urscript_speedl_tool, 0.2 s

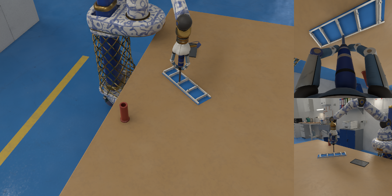R 164 922 1164, -1 100 -3, -31 -3 -95, 20, tips 0 -18 145, 19 12 145, -12 7 145. Base. Camera 1056, -1 71 71, 100 1 0

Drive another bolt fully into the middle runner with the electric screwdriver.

speedl(in_tool([0.000, 0.000, 0.000, 0.00, 0.00, 0.00]), a=5)
rq_move(246)
set_thumb([0.000, -0.002, 0.005])
set_index([0.000, 0.000, 0.000])
set_middle([0.000, 0.000, 0.000])
set_base([0.000, 0.000, 0.00])
